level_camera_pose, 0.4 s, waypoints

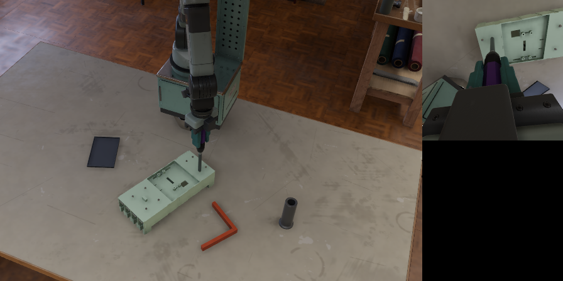R 12 1122 1093, 0 100 1, -71 0 -70, 27. Camera 1347, 3 72 70, 100 -4 0
R503780523500600501429500430027

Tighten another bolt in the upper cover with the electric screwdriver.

R503781523500600501429500430000
